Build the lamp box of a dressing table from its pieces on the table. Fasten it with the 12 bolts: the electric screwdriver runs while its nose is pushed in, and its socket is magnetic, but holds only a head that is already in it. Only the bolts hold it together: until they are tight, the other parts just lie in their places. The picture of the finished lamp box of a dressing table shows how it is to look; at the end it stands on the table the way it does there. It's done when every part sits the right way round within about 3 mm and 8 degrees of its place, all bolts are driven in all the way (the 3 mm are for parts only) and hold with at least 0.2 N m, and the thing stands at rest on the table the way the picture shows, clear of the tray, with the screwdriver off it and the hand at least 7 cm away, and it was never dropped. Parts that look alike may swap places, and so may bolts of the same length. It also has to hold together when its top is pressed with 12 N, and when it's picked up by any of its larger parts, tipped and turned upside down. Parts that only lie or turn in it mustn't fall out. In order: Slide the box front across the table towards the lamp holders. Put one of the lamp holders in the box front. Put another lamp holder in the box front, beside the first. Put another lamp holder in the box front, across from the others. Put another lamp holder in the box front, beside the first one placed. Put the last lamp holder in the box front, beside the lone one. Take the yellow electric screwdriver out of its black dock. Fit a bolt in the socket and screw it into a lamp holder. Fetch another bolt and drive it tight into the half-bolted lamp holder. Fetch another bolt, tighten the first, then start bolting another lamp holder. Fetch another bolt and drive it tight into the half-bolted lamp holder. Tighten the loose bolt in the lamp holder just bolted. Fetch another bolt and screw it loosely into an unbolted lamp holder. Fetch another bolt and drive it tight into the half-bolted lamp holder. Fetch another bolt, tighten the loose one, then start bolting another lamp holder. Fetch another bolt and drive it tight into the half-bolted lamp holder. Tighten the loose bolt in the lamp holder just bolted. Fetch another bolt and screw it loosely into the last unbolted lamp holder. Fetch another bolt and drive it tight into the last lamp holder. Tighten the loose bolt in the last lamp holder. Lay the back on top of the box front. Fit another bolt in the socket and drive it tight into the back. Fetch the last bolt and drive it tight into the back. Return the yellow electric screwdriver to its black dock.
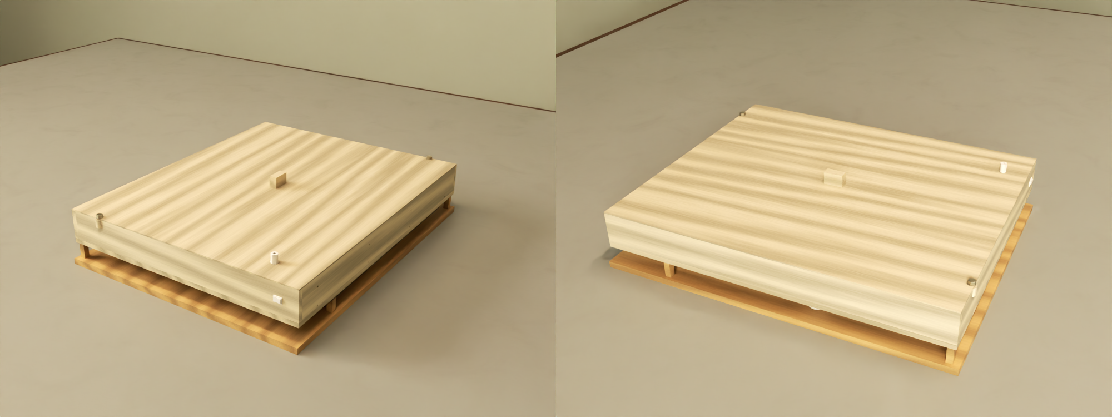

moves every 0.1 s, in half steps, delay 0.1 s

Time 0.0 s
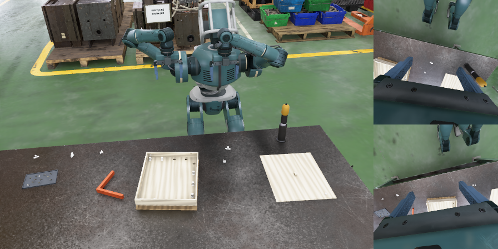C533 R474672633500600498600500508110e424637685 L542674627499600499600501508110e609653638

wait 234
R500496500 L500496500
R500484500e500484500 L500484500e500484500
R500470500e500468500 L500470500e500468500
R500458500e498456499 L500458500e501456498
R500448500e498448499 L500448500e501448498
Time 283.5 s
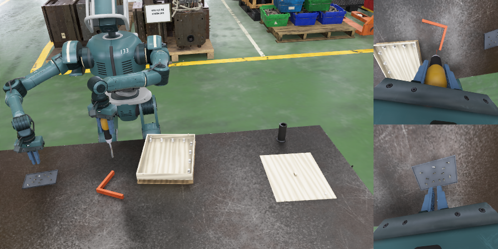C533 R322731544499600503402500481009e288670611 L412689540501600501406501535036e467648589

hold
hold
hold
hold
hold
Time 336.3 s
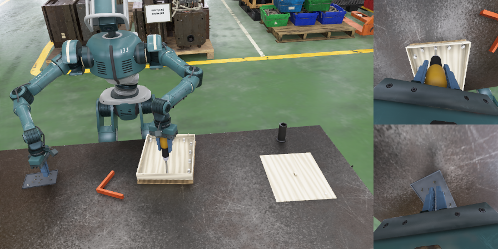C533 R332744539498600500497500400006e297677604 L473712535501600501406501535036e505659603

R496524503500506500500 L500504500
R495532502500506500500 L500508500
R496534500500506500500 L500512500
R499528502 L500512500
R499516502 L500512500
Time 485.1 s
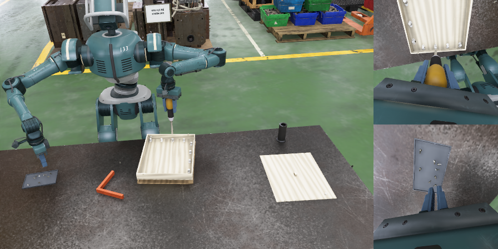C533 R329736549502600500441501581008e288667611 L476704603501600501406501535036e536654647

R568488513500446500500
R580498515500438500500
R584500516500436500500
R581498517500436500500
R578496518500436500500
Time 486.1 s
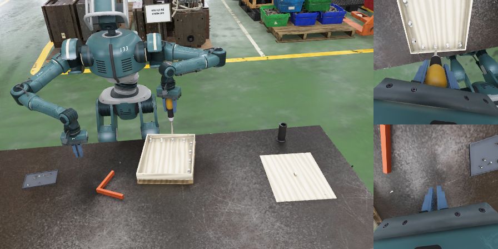C533 R370733558500600501402500479008e304669596 L476704603501600501406501535036e536654647

R583500518500436500500
R583498518500436500500
R582498516500436500500
R579500516500436500500
R580500515500436500500
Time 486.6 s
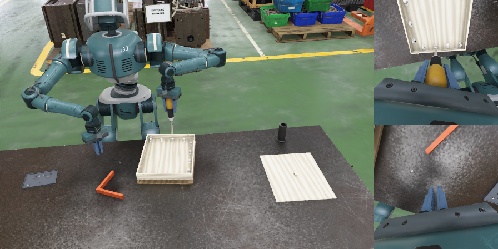C533 R393733563499600501432500427008e320670588 L476704603501600501406501535036e536654647

R579502514500438500500
R570504512501446498500
R552502509501460498500
R530502507498476499500
R512502504498490499500
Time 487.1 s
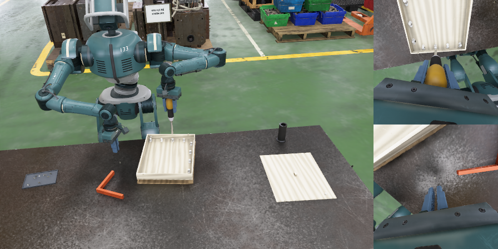C533 R410734566498600501474501404008e337670584 L476704603501600501406501535036e536654647

hold
R500500500
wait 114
R501508498
R502528496500502500500
R504548497500504500500
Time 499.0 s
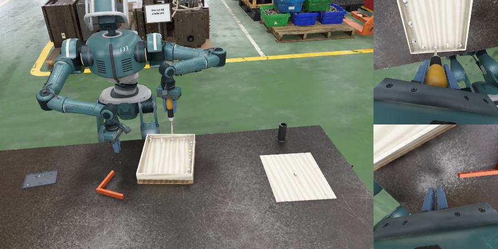C533 R411734567499600501476500403008e338671584 L476704603501600501406501535036e536654647

R505562496500506500500
R505562496500506500500
R504550497
R503534499
R501520498
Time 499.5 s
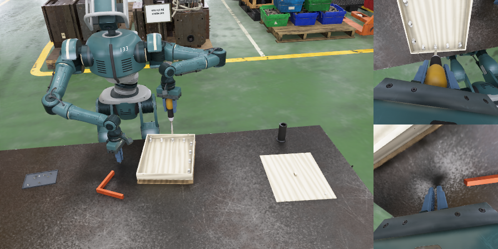C533 R412749566498600501472501404008e342678586 L476704603501600501406501535036e536654647

R500510500
hold
hold
R500500500500502500492
hold
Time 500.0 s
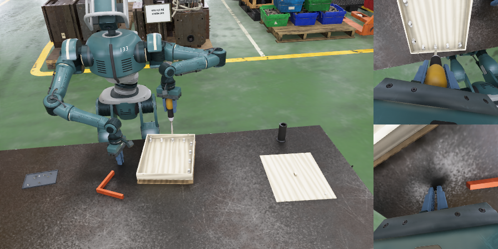C533 R413752566498600501472501404008e342679586 L476704603501600501406501535036e536654647

R500500500500500500500
hold
hold
hold
hold
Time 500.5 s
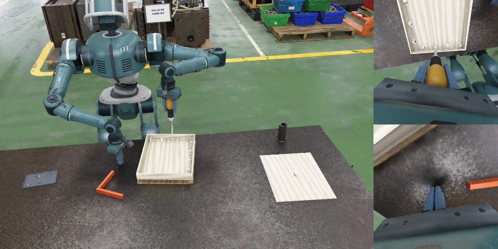C533 R413752565498600501471501404002e342679586 L476704603501600501406501535036e536654647

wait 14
R500498500
R502486501
R502472501
R502458501
R502448501
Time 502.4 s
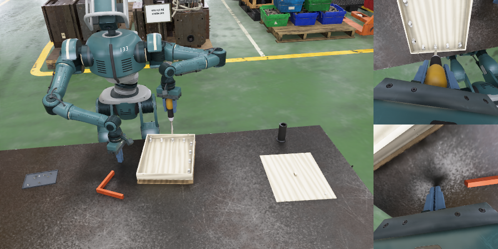C533 R413748566498600501471500404002e342678586 L476704603501600501406501535036e536654647

R500444500
R497448501
R486456497500500496500
R469466491498500490500
R439480484495500484500
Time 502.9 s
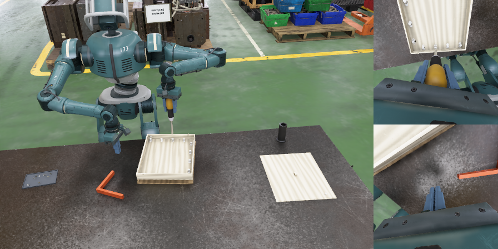C533 R411734565501600501471501404002e338671584 L476704603501600501406501535036e536654647

R416492479491500478500
R407500474493500474500
R409500471493500474500
R408500473491500473500
R407498474491500473500
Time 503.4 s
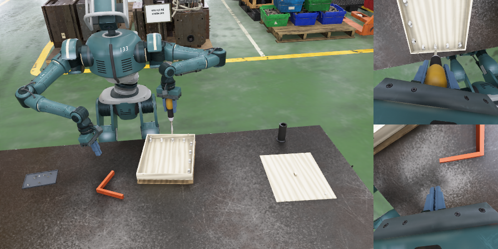C533 R388732559523597494472500404002e310671593 L476704603501600501406501535036e536654647

R405496471491500473500
R405494466491500473500
R405494466491500473500
R407496467491500473500e453488557
R409498471491500473500
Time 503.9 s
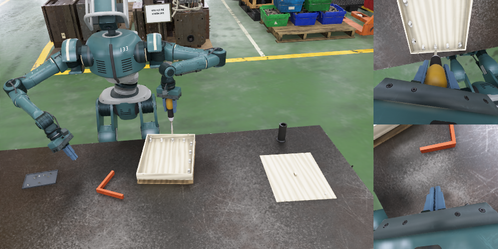C533 R362731550547587486472500404002e288670611 L476704603501600501406501535036e536654647

R411500472491500473500
R407502474491500475500
R407498474491500475500
R413498473492498476500
R428500474493498478500
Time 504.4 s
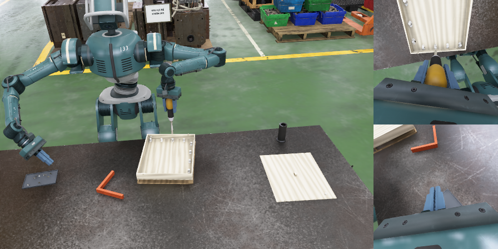C533 R337731543566572480471500404002e281670622 L476704603501600501406501535036e536653647

R455512486496500487500
R481522497
R497526501
R500528500500500500500
R500528500
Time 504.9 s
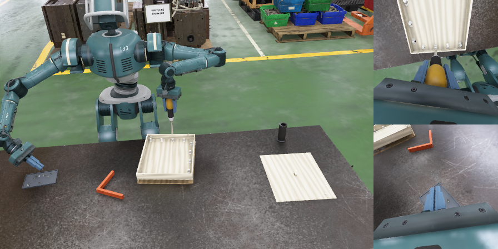C533 R329735540572566479472500404002e283674622 L476704603501600501406501535036e536653647

R500528500
R498528499
R498526499
R498526499
R498526499
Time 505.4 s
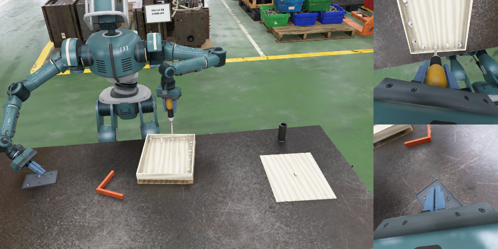C533 R329743540572566479472500404002e286678620 L476704603501600501406501535036e536653647

R498526499
R500524500
R500516500
R500510500
hold
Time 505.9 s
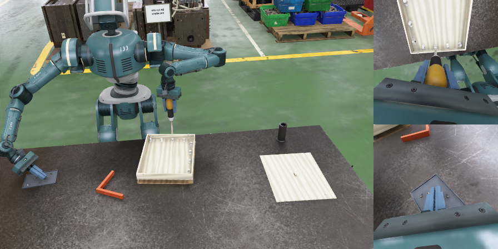C533 R328749539572566479472500404002e288682619 L476704603501600501406501535036e536653647

R499502502500500500514
R499500502500500500508
hold
hold
hold
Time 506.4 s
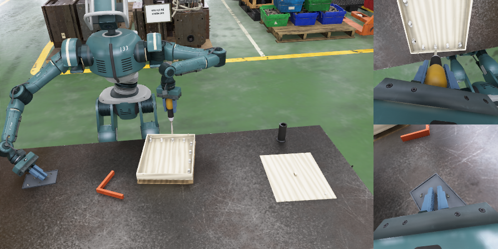C533 R328749540572566479472500404010e288682619 L476704603501600501406501535036e536653647

hold
R498498499
R498488499500500504503
R497478501503500515503
R498482504513498540496
R495490504523498564500
R494492503527500579500
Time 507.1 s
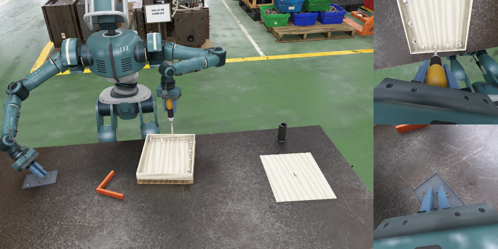C533 R328746540557581484473501404008e286676618 L476704603501600501406501535036e536653647

R489492503525502583500
R487490500520502571500
R488492498515500553500
R494496499509500527500
R497500501503500508500
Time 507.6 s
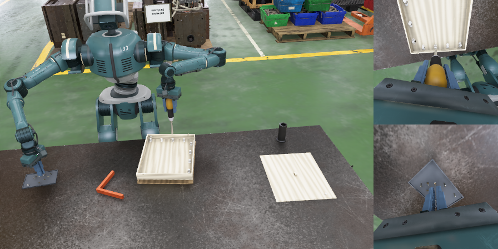C533 R326744540500600500472500404006e293667605 L476704603501600501406501535036e536653647

hold
R502500501
hold
hold
R500500500
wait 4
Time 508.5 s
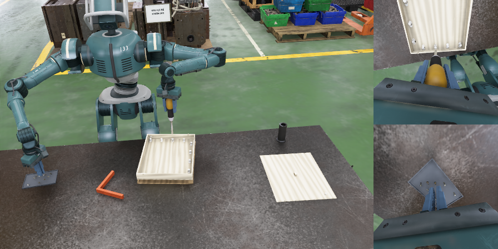C533 R326744540499600501472501404006e293667604 L476704603501600501406501535036e536653647

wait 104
R500502500
R497510501
R496520503
R495530502
R496532503
R496528503
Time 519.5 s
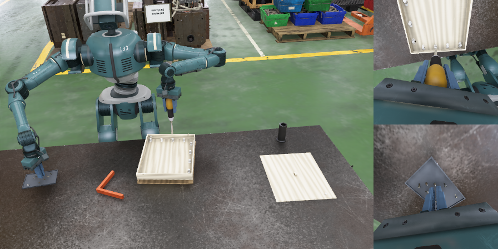C533 R325749540499600501472501404006e294668604 L476704603501600501406501535036e536653647

R497518501
R498510499
R500506500
hold
hold
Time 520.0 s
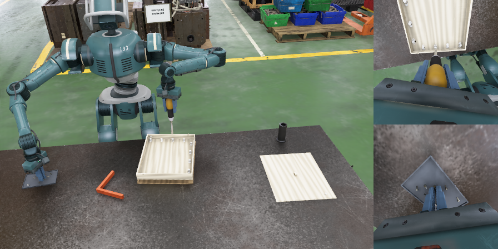C533 R325752541499600501472501404006e295670604 L476704603501600501406501535036e536653647

R498500499500500500494
hold
hold
hold
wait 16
R502492501 L498490499
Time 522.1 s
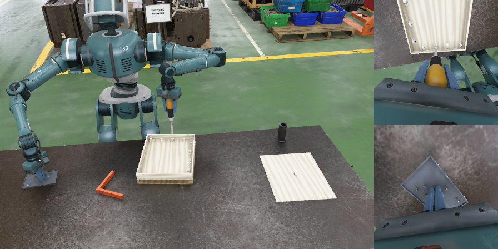C533 R324752541499600501472501404002e295670604 L476704603501600501406501535036e536653647

R504480502 L497476496
R516470504497498492500 L484466487
R537466510496498482500e480484512 L465462475
R564472515493498469500 L443470462
R586484520491498457500 L426484451e453502399
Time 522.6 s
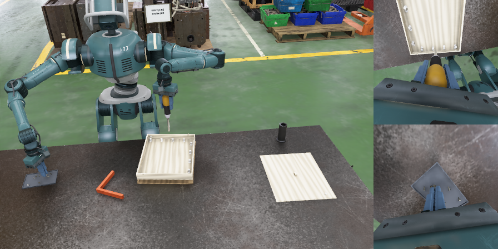C533 R330746542508600498473501404002e292668606 L471697599501600501406501535036e534653641

R598492524488498449500 L416494445
R601490523487496446500 L412500448
R601486523486496448500 L410502449
R603486527486498448500 L412502443
R602486530486498448500 L414500440
